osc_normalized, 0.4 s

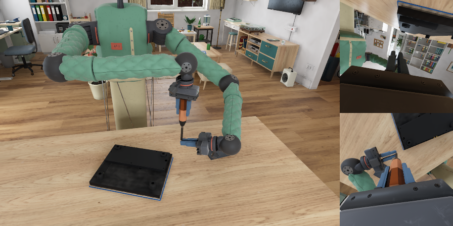R 762 229 292, 0 -1 -100, -53 -85 1, 32. L 767 237 134, -49 -85 -19, 87 -50 0, 8. Base. Camera 1530 20 758, -84 17 -51, 19 98 1

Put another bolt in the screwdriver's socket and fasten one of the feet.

[-0.001, -0.009, 0.009, 0.000, 0.000, 0.000, 0.99, 0.012, 0.027, 0.007, 0.000, 0.000, 0.000, 0.84, 0.000, 0.000, 0.000]
